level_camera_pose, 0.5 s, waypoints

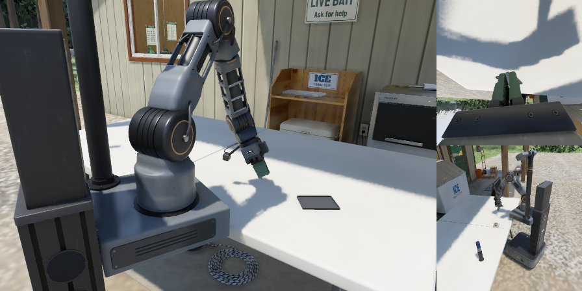R 151 401 904, 43 87 -23, 26 13 96, 6. Base. Camera 475, 0 32 95, 100 0 0
R538600476543587477526513596006 B500500500

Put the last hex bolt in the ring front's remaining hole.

R508599488493600500552504585000
